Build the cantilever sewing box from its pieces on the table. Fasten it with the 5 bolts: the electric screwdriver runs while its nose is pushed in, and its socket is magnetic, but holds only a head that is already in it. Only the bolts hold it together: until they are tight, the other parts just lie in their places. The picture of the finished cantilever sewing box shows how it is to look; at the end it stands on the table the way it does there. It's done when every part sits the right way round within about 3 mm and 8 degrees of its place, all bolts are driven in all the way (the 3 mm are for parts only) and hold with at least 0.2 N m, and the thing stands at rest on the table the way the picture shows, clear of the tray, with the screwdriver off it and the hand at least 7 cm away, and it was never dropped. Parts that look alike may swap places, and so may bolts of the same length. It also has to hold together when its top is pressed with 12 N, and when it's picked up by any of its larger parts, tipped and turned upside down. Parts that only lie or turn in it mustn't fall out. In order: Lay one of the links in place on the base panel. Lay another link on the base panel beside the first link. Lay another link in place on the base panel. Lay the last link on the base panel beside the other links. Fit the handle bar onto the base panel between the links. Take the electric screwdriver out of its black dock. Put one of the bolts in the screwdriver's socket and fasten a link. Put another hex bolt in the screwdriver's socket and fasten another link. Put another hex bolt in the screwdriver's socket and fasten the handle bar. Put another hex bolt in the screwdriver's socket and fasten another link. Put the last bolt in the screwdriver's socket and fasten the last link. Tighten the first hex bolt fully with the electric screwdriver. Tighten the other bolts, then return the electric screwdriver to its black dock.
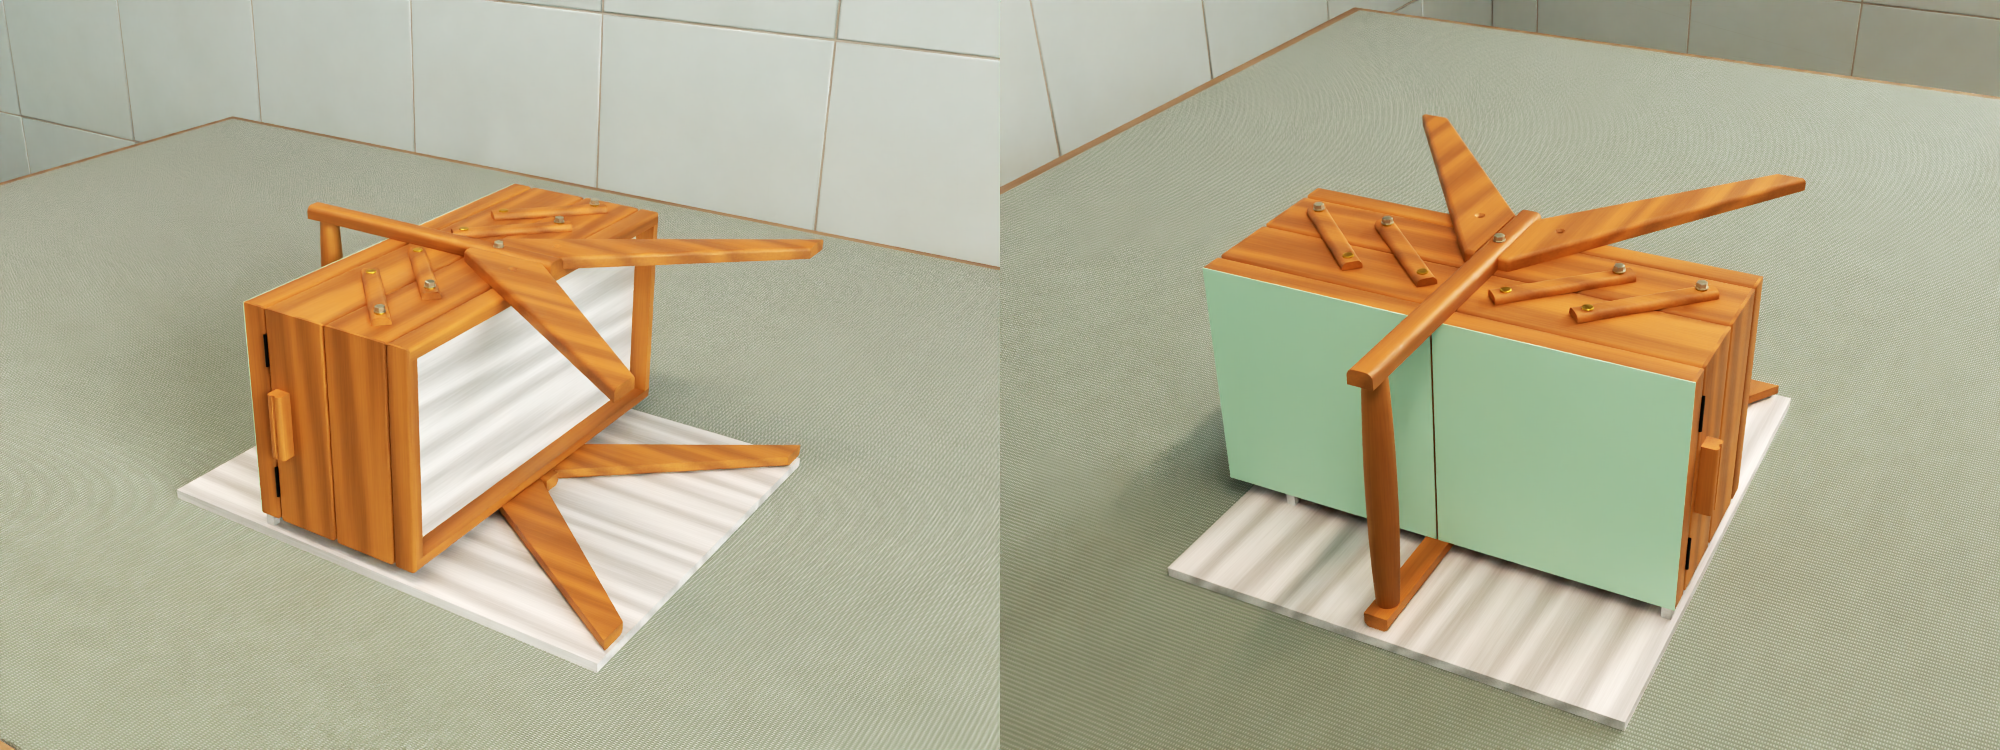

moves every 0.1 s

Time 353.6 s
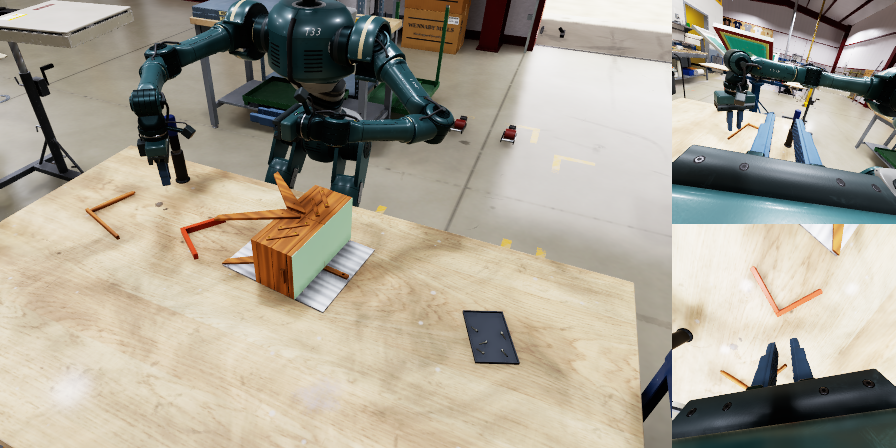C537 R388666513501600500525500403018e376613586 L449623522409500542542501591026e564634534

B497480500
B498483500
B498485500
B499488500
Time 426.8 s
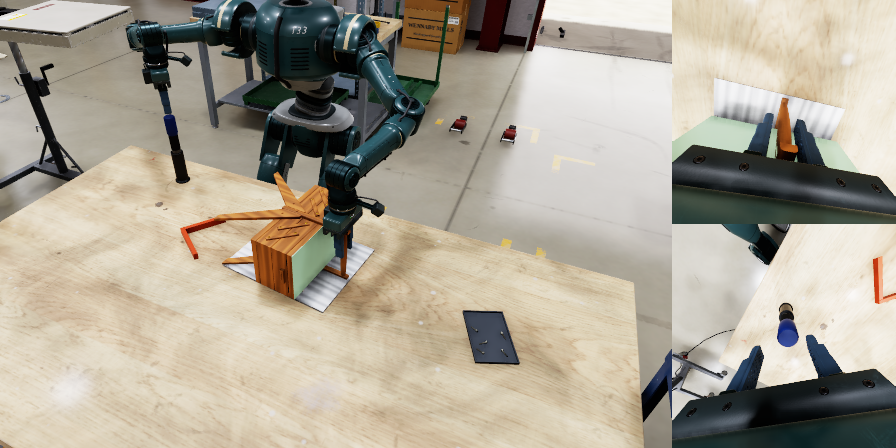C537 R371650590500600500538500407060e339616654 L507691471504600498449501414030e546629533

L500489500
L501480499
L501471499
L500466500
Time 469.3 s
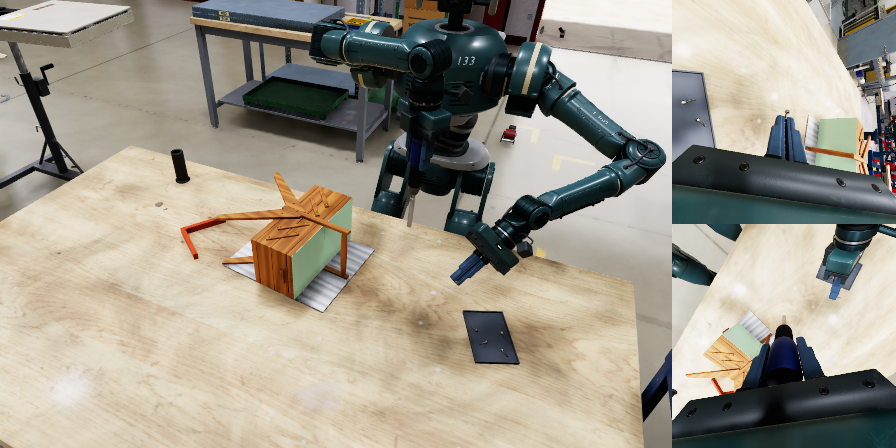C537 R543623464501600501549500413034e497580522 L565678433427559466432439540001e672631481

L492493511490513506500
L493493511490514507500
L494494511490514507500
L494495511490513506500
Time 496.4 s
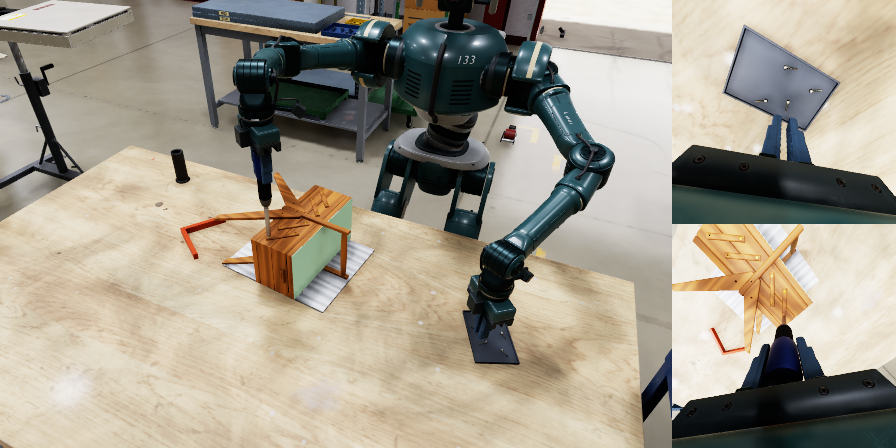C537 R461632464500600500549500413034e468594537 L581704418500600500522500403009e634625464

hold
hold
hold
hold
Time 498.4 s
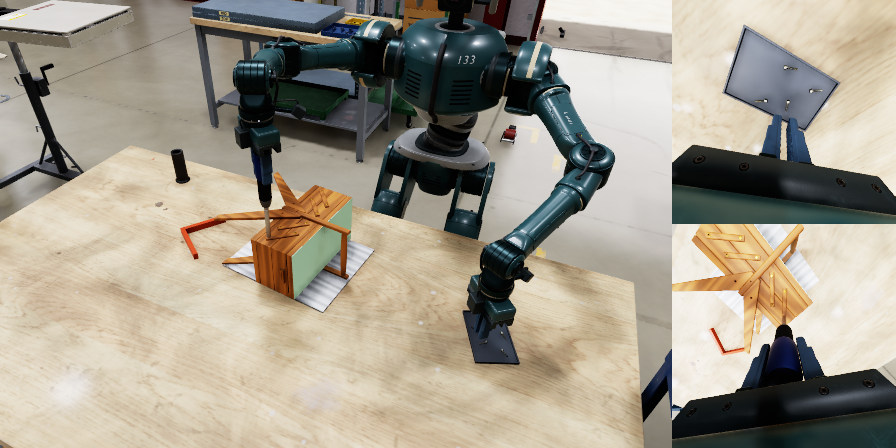C537 R461633464500600500549500413034e468594537 L581704418500600500522500403009e634625464

hold
hold
hold
hold
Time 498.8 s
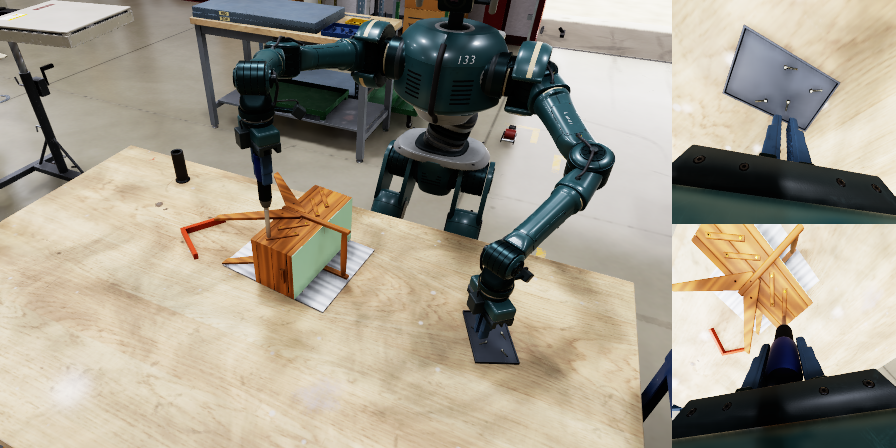C537 R461633464500600500549500413034e468594537 L581704418500600500522500403009e634625464

hold
R500507500
hold
hold
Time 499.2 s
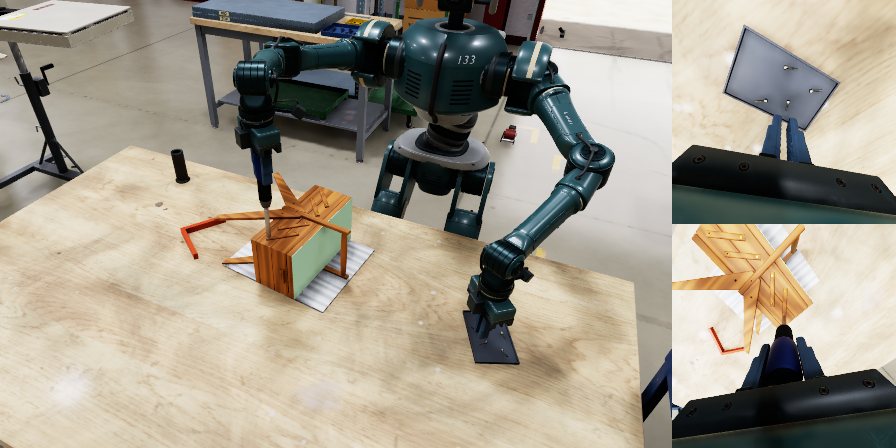C537 R461633464500600500551500414034e468594537 L581704418500600500522500403009e634625464

hold
hold
hold
hold
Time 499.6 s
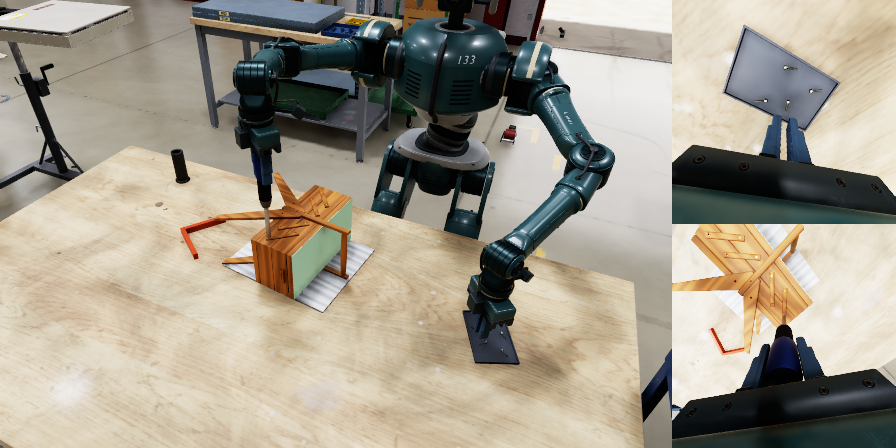C537 R461633464500600500549500413034e468594537 L581704418500600500522500403009e634625464

Re500510498
Le500498499
R500504499
R500499499
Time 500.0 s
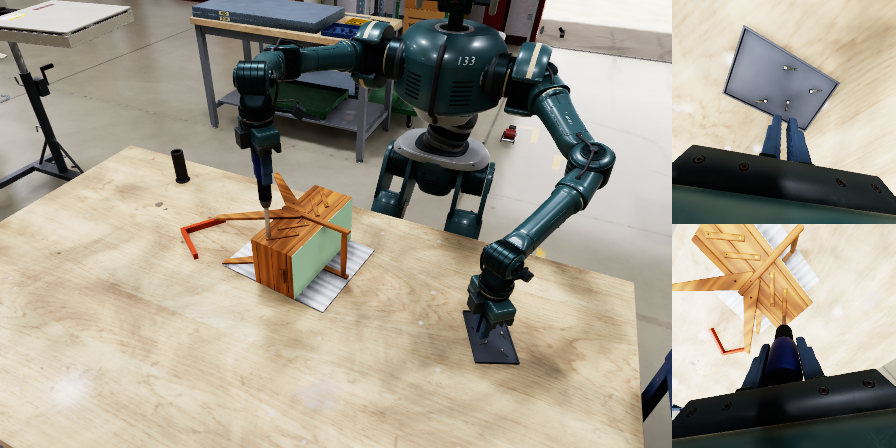C537 R461633464500600500549500413034e468595536 L581704418501600500522500403009e634624464

R500496500
R500494500
R500493500
R501494500500500500500
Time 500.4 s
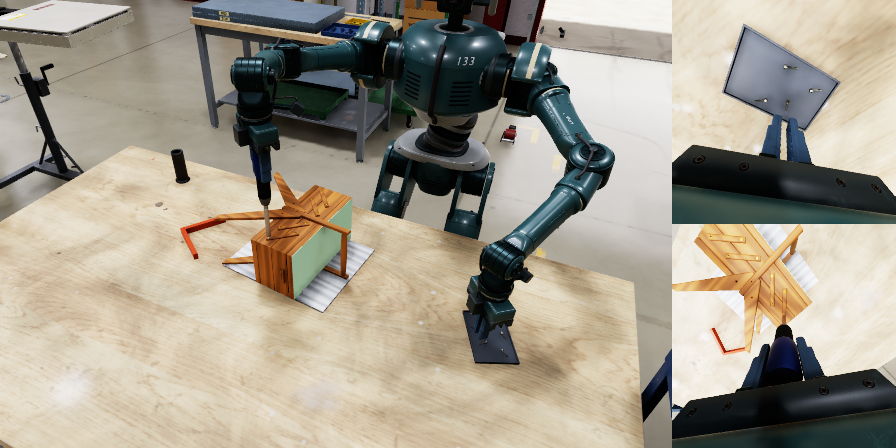C537 R461631464501600501549500413034e469594536 L581704418501600501522500403009e634624464

hold
hold
hold
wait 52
L501501500
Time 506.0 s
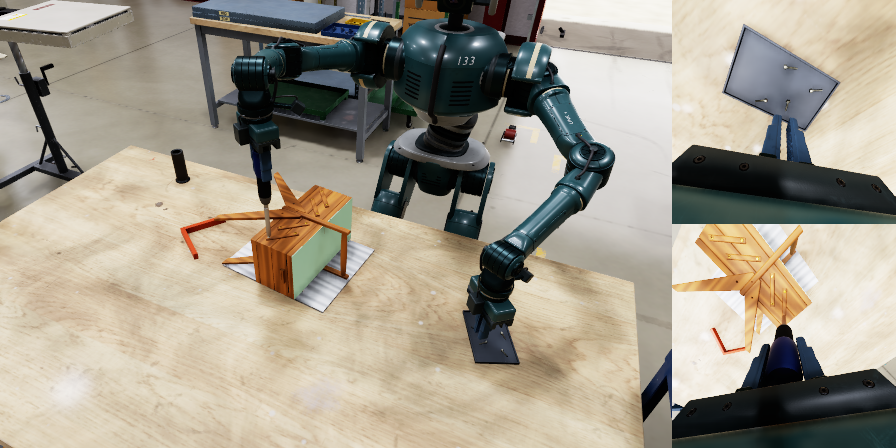C537 R461631464501600501549500413034e469594536 L581704418500600500522500403009e634624464

L503508500
L505515500
L503517501
L502515501
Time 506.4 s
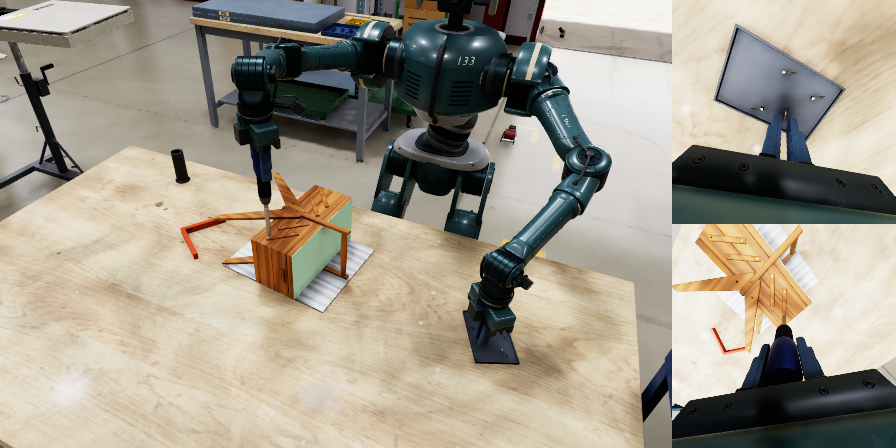C537 R461631464501600501549500413034e469594536 L582711418500600501522500402009e634627465

L500510501
L500506500
L500503500
L500501500
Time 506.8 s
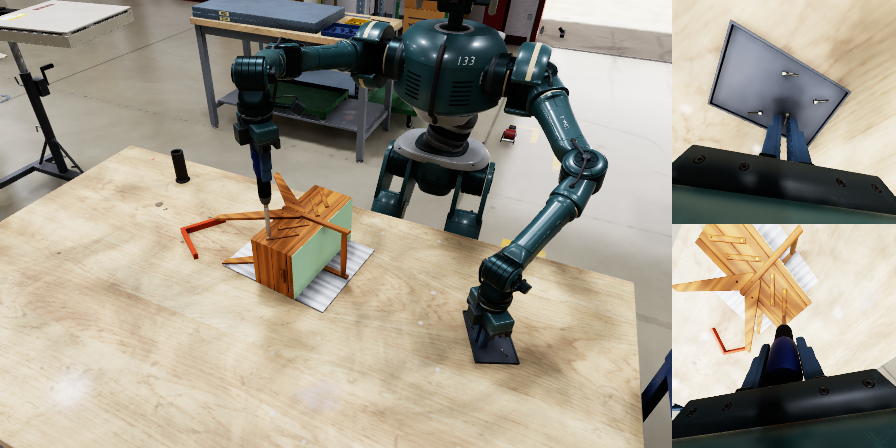C537 R461631464501600501549500413034e469594536 L582713418501600500522500403009e633629465

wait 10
L500501499
hold
hold
hold
hold
hold
hold
hold
L500501500
hold
L500502500
hold
hold
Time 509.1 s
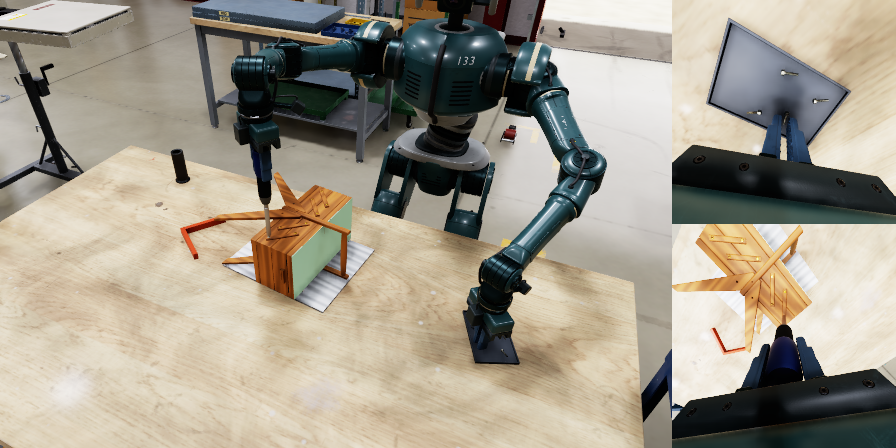C537 R461631464501600501549500413034e469594536 L582713418500600500522500403009e632629465

R500499500
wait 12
L500502500500500500491
hold
hold
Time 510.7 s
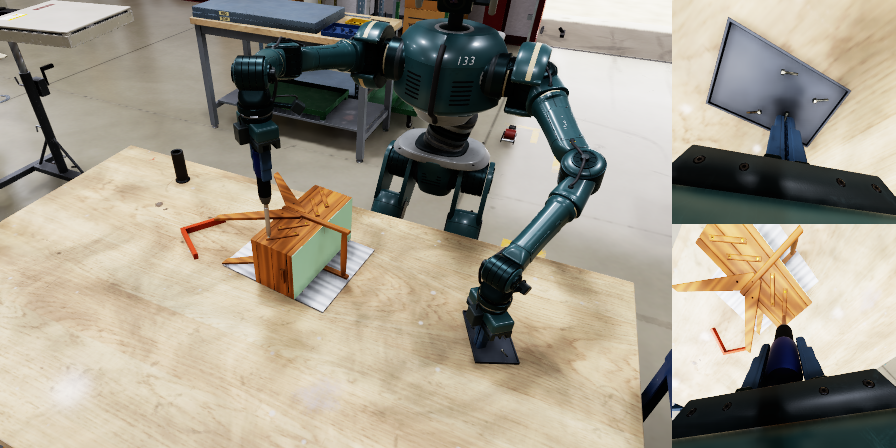C537 R461631464501600501549500413034e469594536 L582713418500600500522500402002e632629465

L501502500
R500495500 L501498500
R500486500 L501489500
R507479500 L499478501500503501500
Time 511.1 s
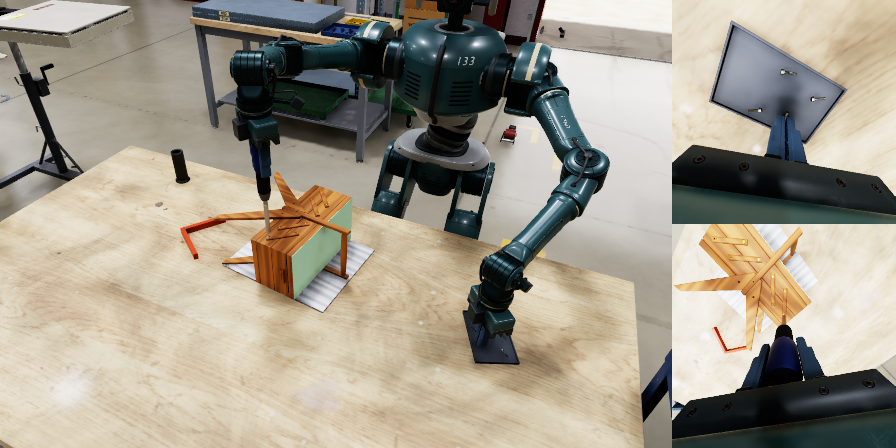C537 R461627464501600501549500413034e469593535 L582710418500600500522500402001e633628465

R522477500 L497474504500509503500
R537482499 L496475505501514505500
R547491499e503492499 L495480506501517506500
R552500500 L495482506501517507500
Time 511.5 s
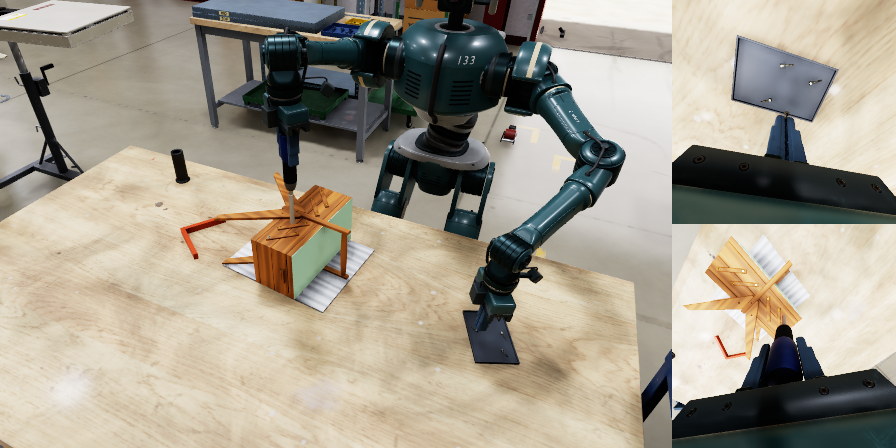C537 R479621463500600501549500413034e471589535 L580700420493600502500502400001e639623464

R552502500e507492496 L495483507501517507500
R553502500 L494483508501517507500
R553501501 L494483508501517507500
R553502501e515496489 L494483507500517507500
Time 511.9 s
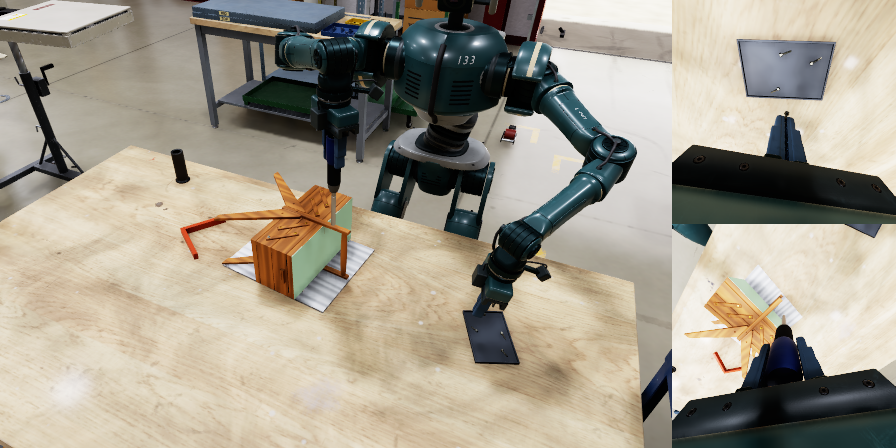C537 R502623464501600501549500413034e475587532 L578692423483598506473501404001e644621465

R552501499 L494484506499516507500
R552500499 L494484506499516507500
R553500500 L494484507499517507500
R552500501 L495485508499517507500
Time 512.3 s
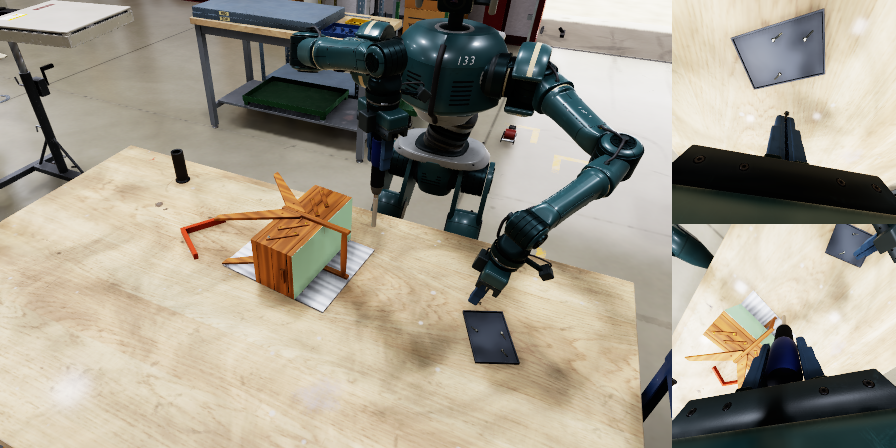C537 R525623464501600501549500413034e485585526 L575685426475596510450496414001e647620466

R549499501 L495485507499516508500
R543499500 L495486507498516508500
R531500500 L495487507497516508500
R518501501 L495487507497515508500
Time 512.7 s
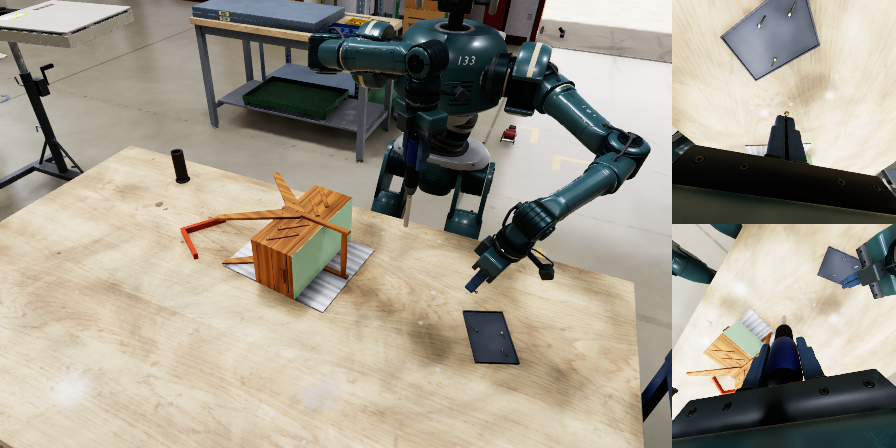C537 R542624464500600501549501413034e495585520 L573679429466593514431485429001e651619467

R507500501 L494487507497515509500
L494488508497516509500
R500499500 L496488507496516509500
L496488507496515509500
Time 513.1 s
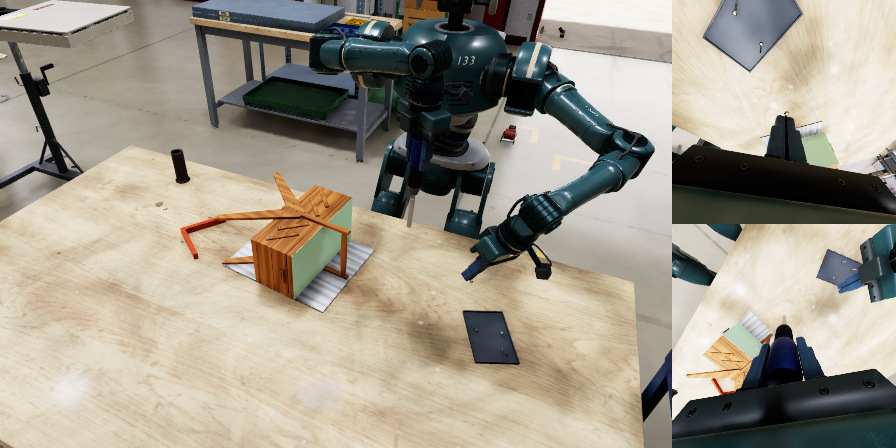C537 R543624464501600501549500413034e496585520 L571674432457589518419472448001e653619468

L495489508496515509500
L496490507495515509500
L496491507494514509500
L495491507494514510500
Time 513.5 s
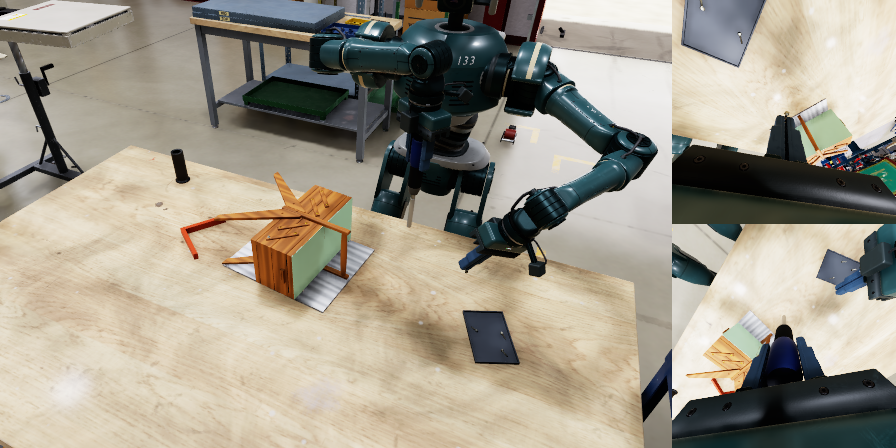C537 R543624464501600501549500413034e496585520 L569669436450584521415457470001e656620469

L494492507494514510500
L495492507494514510500
L495493508494513510500
L495494507494513510500
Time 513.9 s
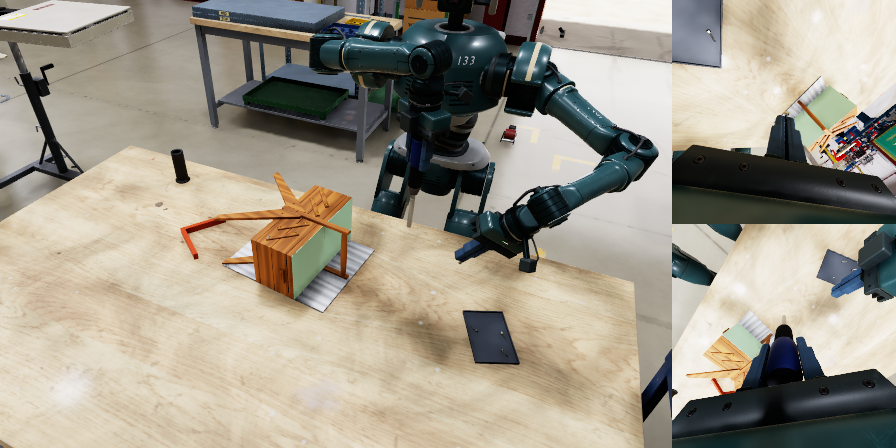C537 R543624464501600501549500413034e496585520 L567666439442578525419442493001e658622470

L496494506493513510500
L496495507492513511500
L495496507492512511500
L494496506492512511500
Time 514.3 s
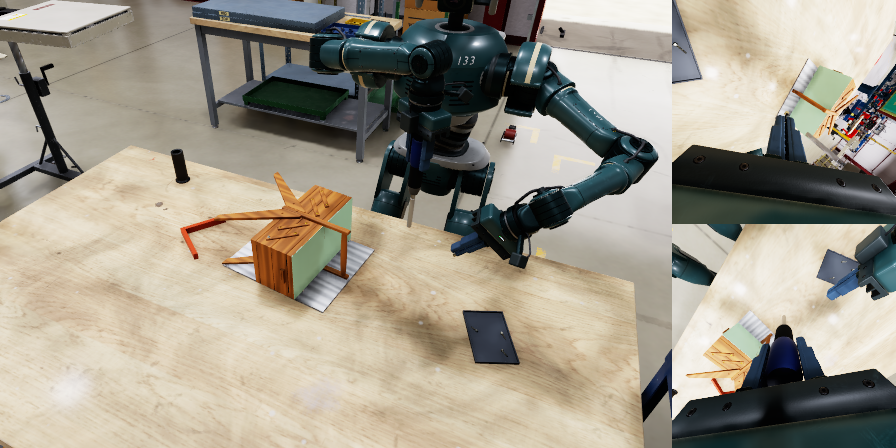C537 R543624464501600501549500413034e496585520 L564664441435571528430430516001e659624471

L494497506492512511500
L494497507492511511500
L495498507491511511500
L496499506491511511500
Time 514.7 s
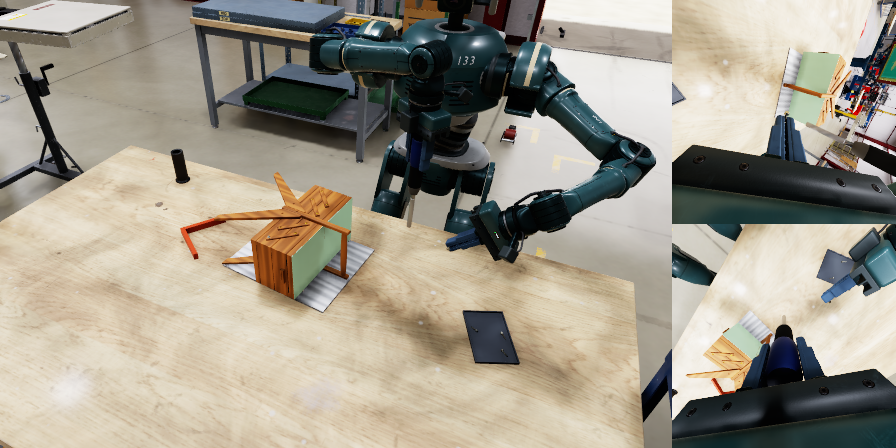C537 R543624464501600501549500413034e496585520 L562663444429563531447423537001e660628472

L496500507491511511500
L495501508490510512500
L495501508490510512500
L495501507490509512500e502506503
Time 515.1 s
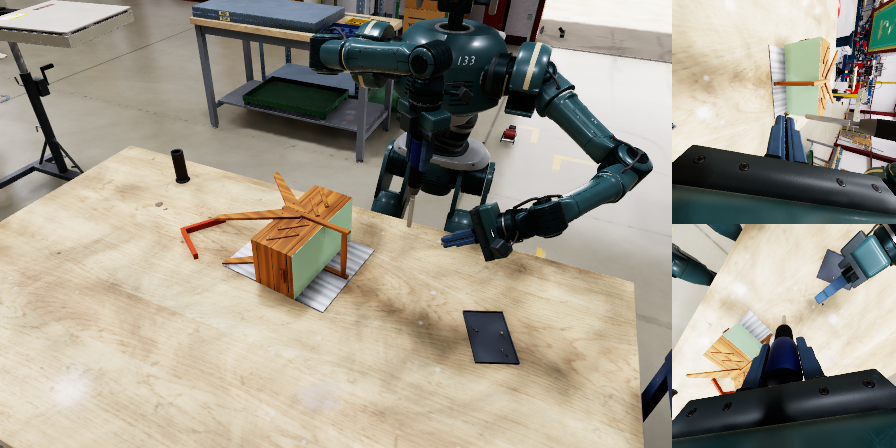C537 R543624464501600501549500413034e496585520 L560663447424555534469423555001e661631474

L495502506490509512500
L496502506490509512500
L496502506489508512500
L495504507489508512500
